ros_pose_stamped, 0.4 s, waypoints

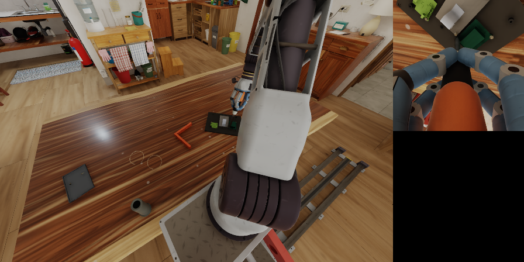R 627 -361 898, -18 34 -92, -8 -94 -33, 0, tips 19 -7 145, 18 6 146, -18 6 146, -18 -10 146. Base. Head -34 50. Camera 278 147 1370, 53 -36 -77, -56 -83 0
pose: {position: {x: 0.6268, y: -0.3608, z: 0.8976}, orientation: {x: -0.980, y: 0.025, z: 0.096, w: 0.172}}
gripper: {position: 0.0000}
thumb: {thumb_x: 0.0193, thumb_y: -0.0073, thumb_z: 0.1453}
index: {index_x: 0.0184, index_y: 0.0064, index_z: 0.1457}
middle: {middle_x: -0.0184, middle_y: 0.0062, middle_z: 0.1458}
ring: {ring_x: -0.0184, ring_y: -0.0097, ring_z: 0.1459}
base: {forward: 0.0000, left: 0.0000, turn_left: 0.000}
head: {pan: -0.595, tilt: 0.873}

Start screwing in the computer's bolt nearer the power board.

pose: {position: {x: 0.6217, y: -0.3490, z: 0.9035}, orientation: {x: -0.989, y: 0.024, z: 0.069, w: 0.130}}
gripper: {position: 0.0004}
thumb: {thumb_x: 0.0187, thumb_y: 0.0024, thumb_z: 0.1405}
index: {index_x: 0.0184, index_y: -0.0087, index_z: 0.1374}
middle: {middle_x: -0.0184, middle_y: -0.0093, middle_z: 0.1379}
ring: {ring_x: -0.0184, ring_y: 0.0071, ring_z: 0.1379}
